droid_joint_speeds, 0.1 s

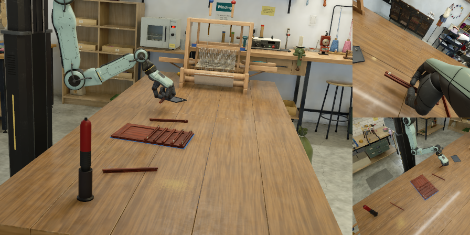R joints -27 2 117 -5 -82 22, 517 233 59, -4 14 -99, 99 12 -2, 0, tips 22 43 128, 25 70 130, 8 54 76, -14 52 67. Torso joints 610. Base. Camera 1140 -1741 566, -26 93 -28, 96 29 7

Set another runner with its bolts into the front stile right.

[0.29, -0.02, 0.05, 0.17, -0.02, -0.25, 1.00, 0.000, 0.000, 0.000, 0.000, 0.000, 0.000, 0.000, 0.000, 0.000, 0.000, 0.000, 0.000, 0.000, 0.000, 0.000, 0.00]
